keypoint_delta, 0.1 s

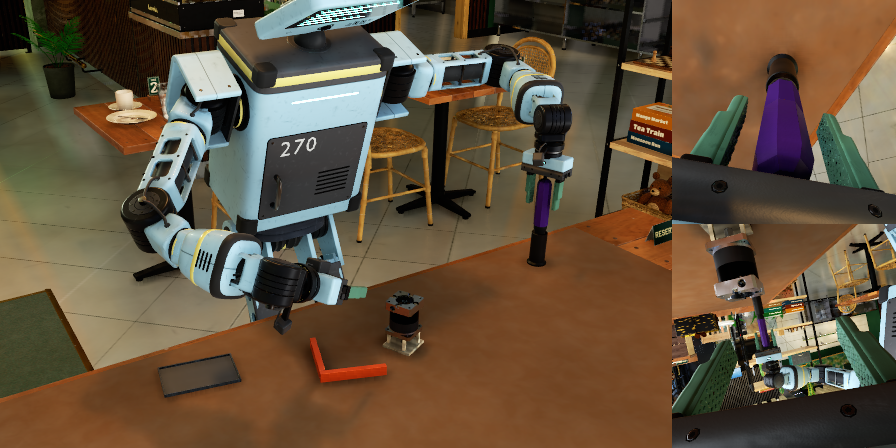R 4 685 1262, 51 43 74, -82 0 57, 84. L 503 700 1716, -1 100 -1, -72 0 69, 59. Camera 870, 0 40 91, 100 1 0

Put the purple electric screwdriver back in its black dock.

R500500500500500500500500500 L500493499501501500501501500
